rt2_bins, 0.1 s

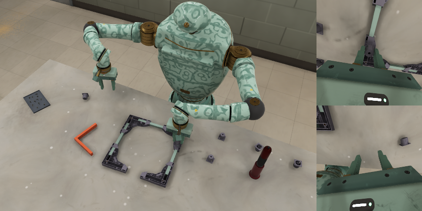R 428 -332 122, 0 0 -100, 34 -94 0, 50. L 527 113 53, 1 0 -100, 9 -100 1, 26. Base. Camera 1241 361 1134, -60 -30 -74, -44 90 0

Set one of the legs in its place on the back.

0 128 128 128 128 128 128 139 128 128 127 129 128 128 218 128 128 128
